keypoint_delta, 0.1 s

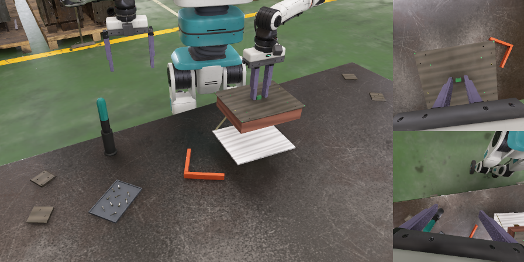R -226 529 1107, 0 100 0, 98 0 20, 128. L 212 598 1023, 0 100 0, -92 0 -39, 34. Base. Camera 802, 0 59 81, 100 0 0

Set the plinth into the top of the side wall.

R500500500 L500483500 B500500500
